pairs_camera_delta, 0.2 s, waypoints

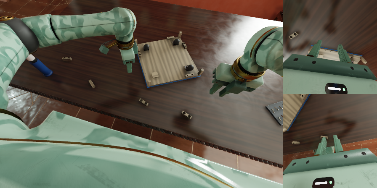R 277 -8 445, 0 43 90, 96 26 -13, 24. L -62 -137 578, -1 44 90, -25 -87 43, 54. Base. Camera 1322, 0 -44 -90

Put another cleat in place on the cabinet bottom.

R: position x=-1 y=-2 z=+2 rotation rx=-0.2 ry=+0.0 rz=+0.0 | L: position x=-1 y=-1 z=+2 rotation rx=-0.2 ry=+0.1 rz=+0.0 | base forward=-17 left=-14 turn_left=+0.0
